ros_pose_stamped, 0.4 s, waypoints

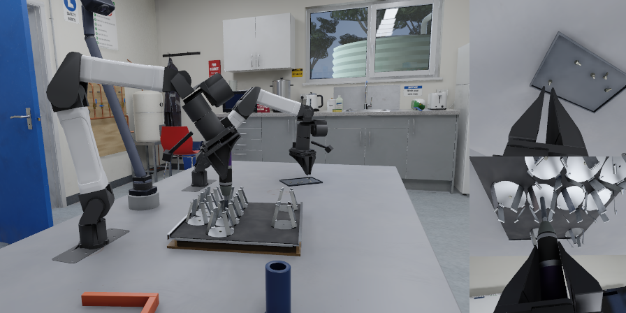R 342 -145 157, 49 23 -84, -44 90 -1, 33. L 468 492 32, -7 6 -100, -62 -78 0, 10. Camera 672 -941 344, -34 93 -16, 94 34 -3
right_pose: {position: {x: 0.3419, y: -0.1446, z: 0.1567}, orientation: {x: -0.217, y: 0.935, z: 0.060, w: 0.275}}
right_gripper: {position: 0.0329}
left_pose: {position: {x: 0.4678, y: 0.4924, z: 0.0325}, orientation: {x: -0.944, y: 0.328, z: 0.042, w: 0.015}}
left_gripper: {position: 0.0105}

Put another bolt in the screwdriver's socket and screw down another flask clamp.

right_pose: {position: {x: 0.3422, y: -0.1445, z: 0.1583}, orientation: {x: -0.217, y: 0.935, z: 0.060, w: 0.274}}
right_gripper: {position: 0.0229}
left_pose: {position: {x: 0.4642, y: 0.4896, z: 0.0235}, orientation: {x: -0.950, y: 0.309, z: 0.044, w: 0.006}}
